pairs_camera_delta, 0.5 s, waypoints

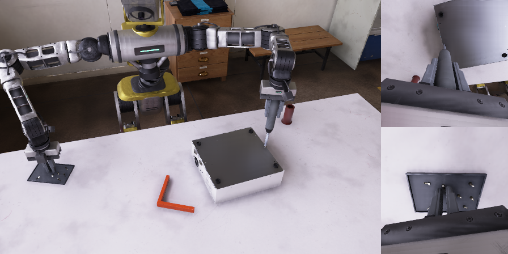R -539 162 1249, 1 76 65, 99 -8 9, 9. L 288 -48 1137, -1 76 65, -99 -9 9, 30. Base. Camera 1710, 0 -76 -65

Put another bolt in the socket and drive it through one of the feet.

R: position x=+0 y=+1 z=+1 rotation rx=-0.1 ry=+0.0 rz=-0.1 grip=-9 | L: position x=-1 y=+1 z=+1 grip=-30
